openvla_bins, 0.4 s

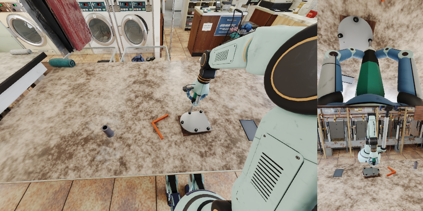R 212 -26 626, -3 64 77, 23 -74 63, 29, tips 0 -23 132, 19 9 132, -19 12 131. Base. Camera 639, 0 -62 -78

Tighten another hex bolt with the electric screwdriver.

128 129 129 128 128 128 25 128 128 128 128 128 128 128 128 128 128 128 128
